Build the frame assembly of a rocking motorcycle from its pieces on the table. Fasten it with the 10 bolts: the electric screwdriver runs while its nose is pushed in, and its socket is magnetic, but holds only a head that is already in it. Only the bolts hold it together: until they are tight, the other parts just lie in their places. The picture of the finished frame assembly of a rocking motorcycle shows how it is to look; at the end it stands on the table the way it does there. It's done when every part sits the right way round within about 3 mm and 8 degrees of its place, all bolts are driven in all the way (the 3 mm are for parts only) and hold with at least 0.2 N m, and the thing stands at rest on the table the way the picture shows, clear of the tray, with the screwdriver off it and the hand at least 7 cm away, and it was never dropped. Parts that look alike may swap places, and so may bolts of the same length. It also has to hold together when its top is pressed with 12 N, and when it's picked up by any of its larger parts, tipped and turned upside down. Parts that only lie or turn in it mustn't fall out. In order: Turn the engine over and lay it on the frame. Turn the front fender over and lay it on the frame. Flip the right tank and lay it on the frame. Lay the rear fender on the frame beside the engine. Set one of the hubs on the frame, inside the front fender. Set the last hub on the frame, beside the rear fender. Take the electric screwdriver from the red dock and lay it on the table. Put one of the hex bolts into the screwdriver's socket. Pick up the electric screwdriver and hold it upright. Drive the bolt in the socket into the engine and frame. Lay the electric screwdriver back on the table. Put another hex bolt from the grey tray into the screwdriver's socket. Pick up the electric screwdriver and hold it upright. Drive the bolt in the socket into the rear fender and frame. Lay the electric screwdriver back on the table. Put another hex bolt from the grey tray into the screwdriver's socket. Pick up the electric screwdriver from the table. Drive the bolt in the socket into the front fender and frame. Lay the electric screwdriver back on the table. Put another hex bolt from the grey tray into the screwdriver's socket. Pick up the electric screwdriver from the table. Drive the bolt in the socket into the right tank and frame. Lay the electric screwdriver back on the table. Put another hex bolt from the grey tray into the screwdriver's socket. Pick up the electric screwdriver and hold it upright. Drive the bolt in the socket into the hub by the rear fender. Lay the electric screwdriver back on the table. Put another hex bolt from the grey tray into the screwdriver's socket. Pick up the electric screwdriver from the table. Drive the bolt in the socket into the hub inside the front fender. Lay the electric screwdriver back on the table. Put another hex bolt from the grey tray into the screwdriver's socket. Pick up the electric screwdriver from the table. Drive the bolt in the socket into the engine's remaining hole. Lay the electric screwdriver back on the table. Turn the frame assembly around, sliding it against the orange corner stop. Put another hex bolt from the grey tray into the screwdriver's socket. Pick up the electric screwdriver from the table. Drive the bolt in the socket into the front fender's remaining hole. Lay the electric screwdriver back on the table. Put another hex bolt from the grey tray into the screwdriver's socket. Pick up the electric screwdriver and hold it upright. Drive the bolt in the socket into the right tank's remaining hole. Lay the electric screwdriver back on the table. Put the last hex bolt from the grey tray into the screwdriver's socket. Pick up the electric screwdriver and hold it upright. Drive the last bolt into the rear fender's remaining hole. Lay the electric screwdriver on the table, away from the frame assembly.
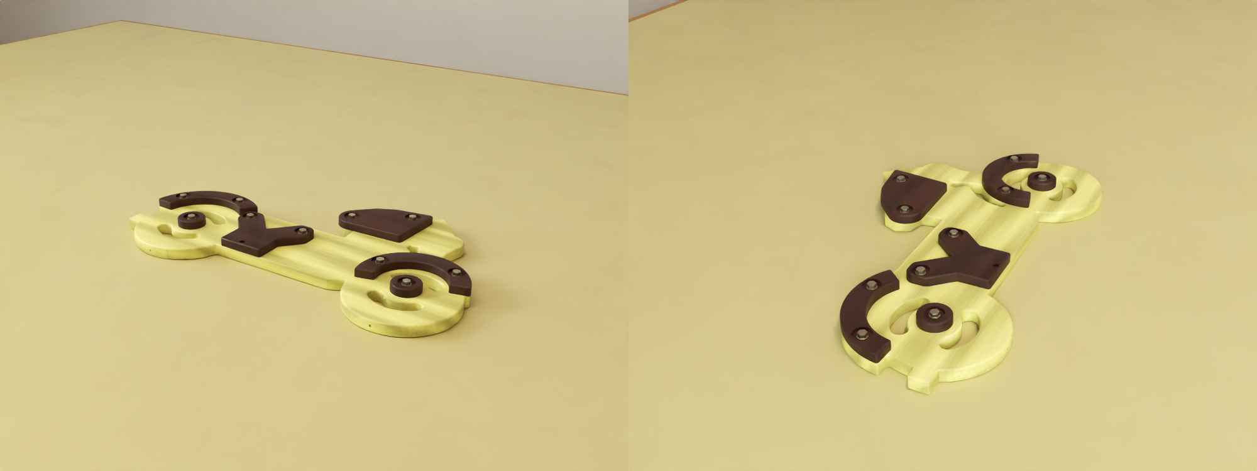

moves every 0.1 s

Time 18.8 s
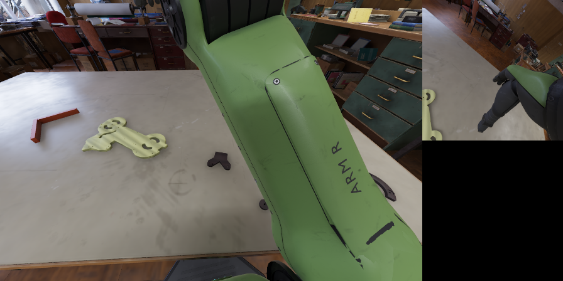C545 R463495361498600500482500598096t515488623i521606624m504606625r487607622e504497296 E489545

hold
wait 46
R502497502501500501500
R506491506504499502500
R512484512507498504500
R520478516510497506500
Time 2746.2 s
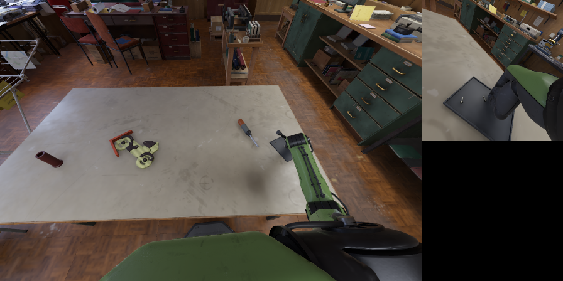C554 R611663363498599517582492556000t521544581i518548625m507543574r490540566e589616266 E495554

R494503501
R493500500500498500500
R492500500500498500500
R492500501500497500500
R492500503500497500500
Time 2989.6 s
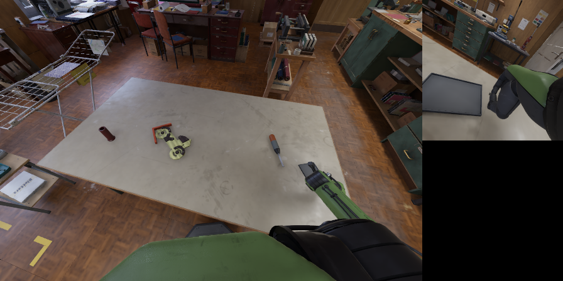C554 R641671305521597514597482483000t518541606i519554607m506545564r490543557e610602234 E495554

R493498512500497502500 B500500528
R487496523500495504500 B500500545
R482494530500493504500 B500500558
R482495528499493504500 B500500566
R485496521500494504500 B500500571
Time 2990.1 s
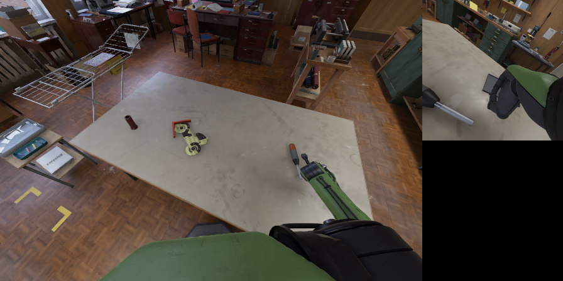C554 R635669316514598515599487492000t518541606i519554607m506545564r490543557e607606239 E495554

R490498513 B500500570
R497498505 B500500563
R504500495500501500500 B500500551
R510502485500503498500 B500500536
R515503477500505497500 B500500520
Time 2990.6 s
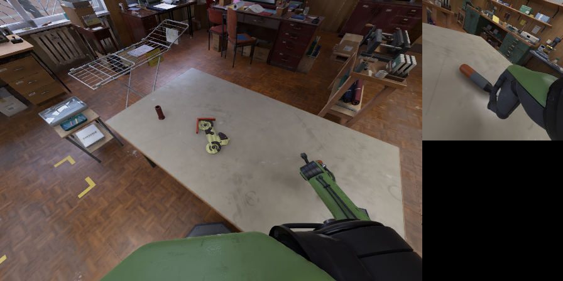C554 R635669315515598515599486492000t518541606i519554607m506545564r490543557e607607238 E495554

R517504472500507497500
R516505472500507497500
R512504478500505498500
R507502488500503499500
R503500496
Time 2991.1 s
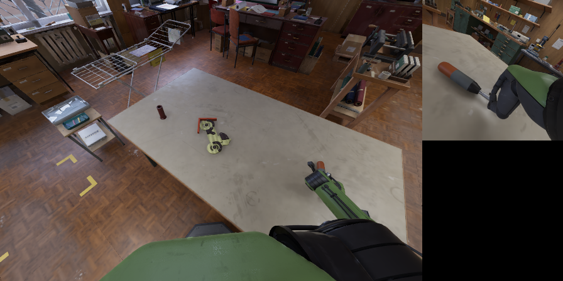C554 R641671305521597514597482483000t518541606i519554607m506545564r490543557e610603234 E495554

R501499498
hold
hold
R500499501
hold
